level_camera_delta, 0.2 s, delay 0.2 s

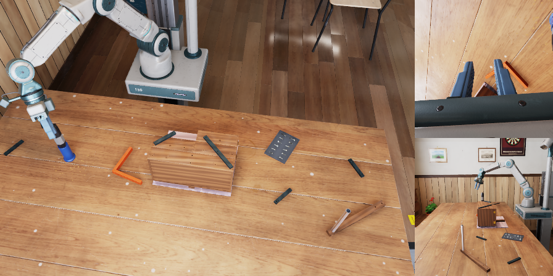R -522 905 705, 22 90 -39, -33 44 84, 28. Base. Camera 1937, 0 80 60, 100 0 0

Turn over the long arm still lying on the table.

R417522561500532481500
